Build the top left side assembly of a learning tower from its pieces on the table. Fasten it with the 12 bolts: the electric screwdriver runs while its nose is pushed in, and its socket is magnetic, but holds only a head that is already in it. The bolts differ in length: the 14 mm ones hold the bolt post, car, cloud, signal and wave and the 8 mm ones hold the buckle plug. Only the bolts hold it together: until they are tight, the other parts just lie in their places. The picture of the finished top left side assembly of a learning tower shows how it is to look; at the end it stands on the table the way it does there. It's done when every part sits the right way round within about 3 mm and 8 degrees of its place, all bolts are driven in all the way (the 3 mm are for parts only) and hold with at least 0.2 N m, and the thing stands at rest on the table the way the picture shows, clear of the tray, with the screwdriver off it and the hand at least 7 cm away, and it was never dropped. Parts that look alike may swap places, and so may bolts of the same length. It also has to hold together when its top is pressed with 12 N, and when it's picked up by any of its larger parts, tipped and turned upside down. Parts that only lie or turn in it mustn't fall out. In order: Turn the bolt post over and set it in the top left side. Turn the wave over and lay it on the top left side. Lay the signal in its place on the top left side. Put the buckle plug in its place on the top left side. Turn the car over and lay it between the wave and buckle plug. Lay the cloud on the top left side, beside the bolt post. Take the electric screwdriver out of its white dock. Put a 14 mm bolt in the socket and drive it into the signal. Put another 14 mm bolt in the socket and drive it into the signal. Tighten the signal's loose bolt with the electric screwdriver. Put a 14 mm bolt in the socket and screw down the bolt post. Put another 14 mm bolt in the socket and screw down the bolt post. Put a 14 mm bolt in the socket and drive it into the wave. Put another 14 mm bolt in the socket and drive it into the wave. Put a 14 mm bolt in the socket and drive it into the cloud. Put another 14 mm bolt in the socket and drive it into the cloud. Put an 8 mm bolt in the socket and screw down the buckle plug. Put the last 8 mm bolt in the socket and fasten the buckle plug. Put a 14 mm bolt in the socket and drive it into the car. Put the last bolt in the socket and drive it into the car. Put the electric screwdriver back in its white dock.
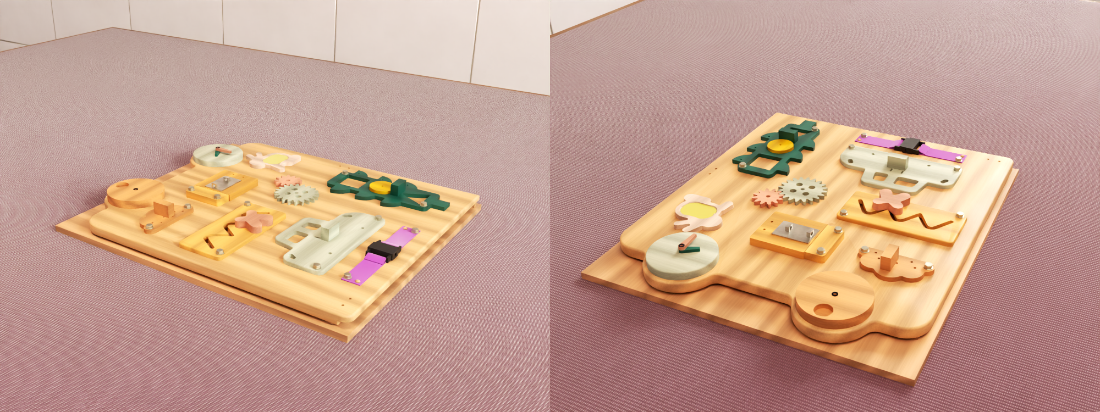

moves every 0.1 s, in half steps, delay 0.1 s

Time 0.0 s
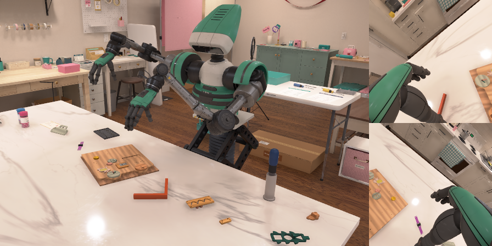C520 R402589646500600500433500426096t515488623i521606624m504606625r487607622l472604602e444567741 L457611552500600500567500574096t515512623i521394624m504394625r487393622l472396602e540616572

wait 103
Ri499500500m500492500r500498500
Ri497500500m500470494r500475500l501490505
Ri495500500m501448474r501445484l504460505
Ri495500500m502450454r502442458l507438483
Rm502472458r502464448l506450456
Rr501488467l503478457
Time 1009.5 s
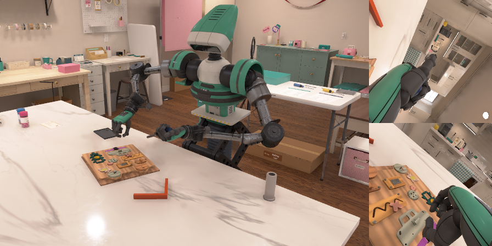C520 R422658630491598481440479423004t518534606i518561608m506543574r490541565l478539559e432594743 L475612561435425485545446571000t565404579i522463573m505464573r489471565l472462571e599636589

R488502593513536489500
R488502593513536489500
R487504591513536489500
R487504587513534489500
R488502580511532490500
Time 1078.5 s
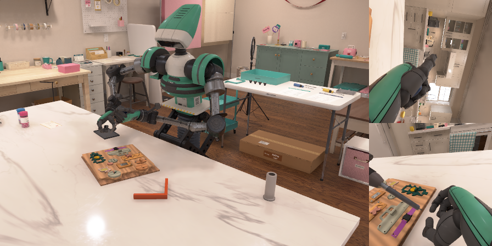C520 R402661650541571443423493436003t517534606i518560608m507543574r491540566l479539559e387606774 L416611623421439502528468590000t565404580i521461574m505462574r489469568l472460572e540642633

R467506523505492515500 L431488519465502461500
R466496499506486526500e491478491 L432498520463502462500i500500495
R471490474510480538500 L433508522464502464500
R474486457512478543500 L436518519467502465500
R475486450514476547500 L445528516473502469500m500499494
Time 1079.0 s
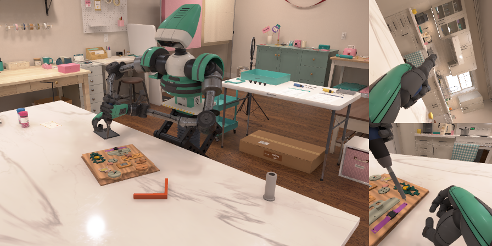C520 R393662652531581450433481428003t517534606i518560608m507543574r491540566l479539560e386602774 L397611628406471519522491597000t565404580i521462574m505462574r489469568l472460572e527634625

R476482447512476547500 L463536512480502478500
R479482448512476547500 L479540506488500486500
R480482452511476546500 L492532502494500492500r500499495
R481484458511480539500 L500520500
R486490471507486528500 Li501500495
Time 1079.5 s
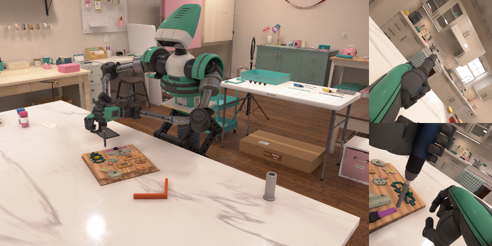C520 R385658638500594465466467412003t517534606i518560608m507543574r490540566l479539560e381598756 L387622630403491523523502597000t565404580i521462574m505462574r489469567l472460572e520632625

R494494483504492516500 L501502502l500500498
R496496493e497492490
hold
Li500500495
R503500501500500500500
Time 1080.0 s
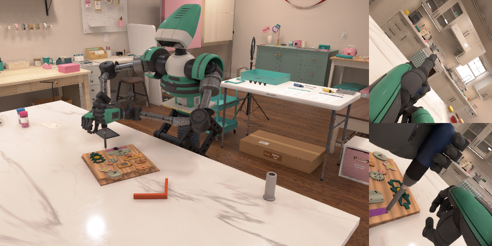C520 R383657634491594467474466410003t518534606i518560608m507543574r490540566l479539560e381597753 L387623631403492523523502597000t565404580i522462574m505462574r489469567l472460572e520633625

hold
hold
hold
hold
hold
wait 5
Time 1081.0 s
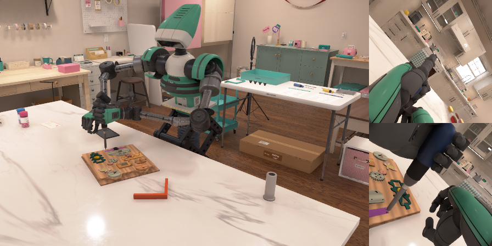C520 R384657634491594467474466410003t518534606i518560608m507543574r491540566l479539560e381597753 L387622630403492523523502597000t565404580i522462574m505462574r489469567l472460572e520633625

hold
hold
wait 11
L500500500
L499502498
L497504499
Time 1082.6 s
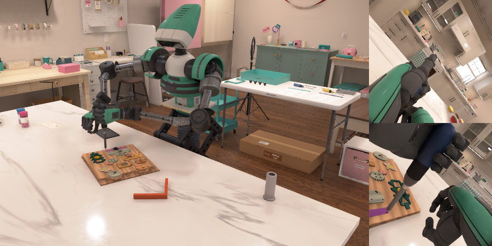C520 R384657634491594467474466410003t518534606i518560608m507543574r490540566l479539560e381597753 L387623630403492523523502597000t565404580i522462574m505462574r489469567l472460572e520633625

L498504501
hold
hold
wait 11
L502500499
hold
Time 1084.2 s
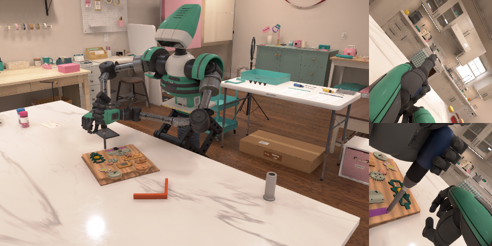C520 R384657634491594467474466410003t518534606i518560608m507543574r491540566l479539560e381597753 L387624630403492523523502597000t565404580i522462574m505462574r489469567l472460572e520633625

L500502500
L500502500e497496495
L500502500
L502502499
hold
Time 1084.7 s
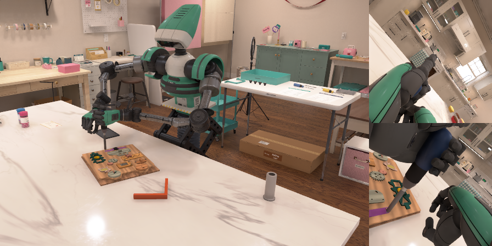C520 R384657634492594467474466410003t518534606i518560608m507543574r490540566l479539560e381597753 L387624630403492523523502597000t565404580i522462574m505462574r489469567l472460572e520633625

L501500502
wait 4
L500500500
L500502500
L500502500
L500502500
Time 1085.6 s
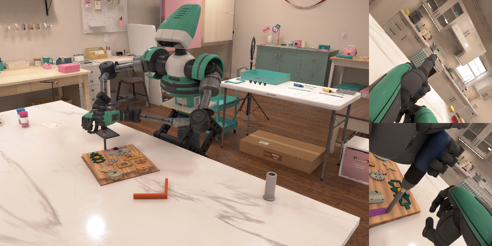C520 R384657634491594467474466410003t518534606i518560608m507543574r491540566l479539560e381597753 L387625630403492523523502597000t565404580i522462574m505462574r489469567l472460572e520633625

hold
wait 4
L502504499
L500508500
L500510500t499500500
L500510500l500500497
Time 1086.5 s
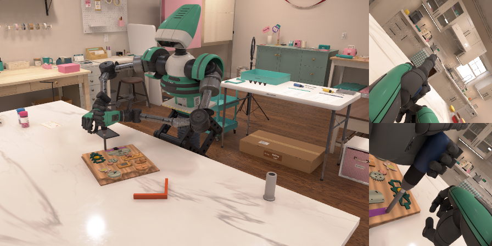C520 R384657634491594467474466410003t518534606i518560608m507543574r491540566l479539560e381597753 L387626630403492523523502597000t565405580i522462574m505462574r489469567l472460572e520633625

L500510500
L500510500i500499494m500499494
L500510500
L498510501r500499495
hold
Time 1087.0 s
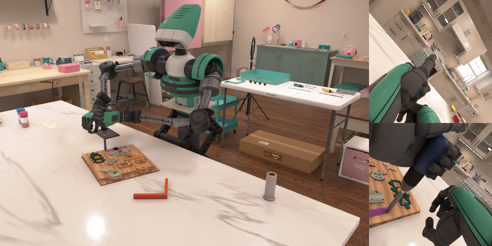C520 R384657634491594467474466410003t518534606i518560608m507543574r491540566l479539560e381597753 L387627630403493523523502597000t564404580i522462574m505463574r489469567l472460571e519633625

hold
hold
hold
L502508499e510534533
hold
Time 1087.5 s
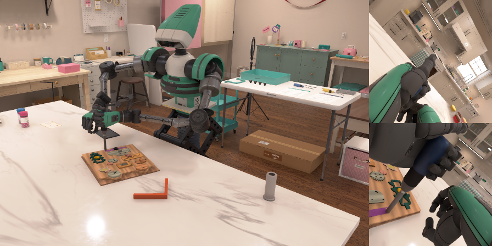C520 R384657634491594467474466410003t518534606i518560608m507543574r490540566l479539560e381597753 L386627630403493523523502597000t564404580i522462574m505463574r489469567l472460571e519633625

L502510499
hold
hold
L499510498
hold
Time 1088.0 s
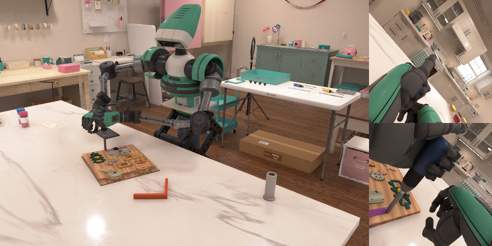C520 R384657634491594467474466410003t518534606i518560608m507543574r491540566l479539560e381597753 L386627630403493523523503597000t564404580i522462573m505463574r489469567l472460571e520637629

L502510499
hold
hold
hold
L500512500
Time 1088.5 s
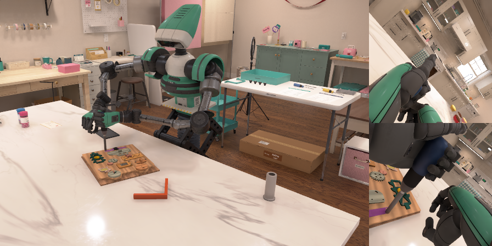C520 R384657634491594467474466410003t518534606i518560608m507543574r491540566l479539560e381597753 L386627630403493523523503597000t564404580i522462573m505463574r489469567l472460571e520637629

hold
hold
hold
L501510497
hold
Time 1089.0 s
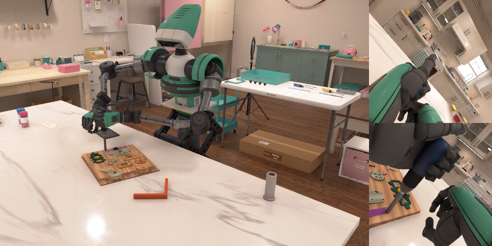C520 R384657634491594467474466410003t518534606i518560608m507543574r491540566l479539560e381597753 L386628631403493523523503597000t564405580i522462573m505463574r489469567l472460571e520637629

hold
hold
L502512499
hold
hold
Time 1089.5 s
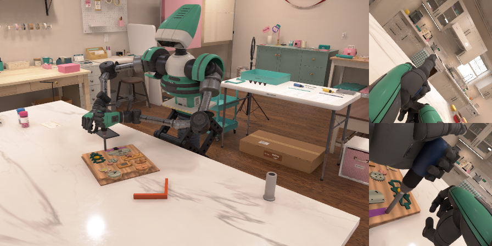C520 R384657634491594467474466410003t518534606i518560608m507543574r490540566l479539560e381597753 L386628630403493523523503597000t564405580i522462573m505463574r489470567l472460571e520637629

hold
Li500500494
Ll500500497
hold
hold
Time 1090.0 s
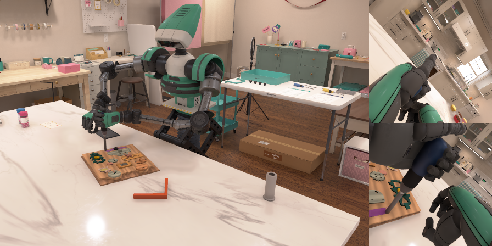C520 R384657634491594467474466410003t518534606i518560608m507543574r490540566l479539560e381597753 L386628630403493523523503597000t565405580i522462573m505463574r489470567l472460571e520637629

Lm500499494
hold
hold
hold
hold
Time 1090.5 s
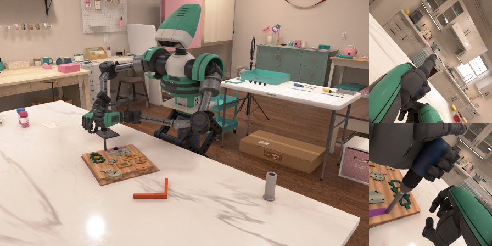C520 R384657634491594467474466410003t518534606i518560608m507543574r490540566l479539560e381597753 L386628630403493523523503597000t565405580i522463573m505463574r489470567l472460571e520637629

hold
hold
hold
hold
hold
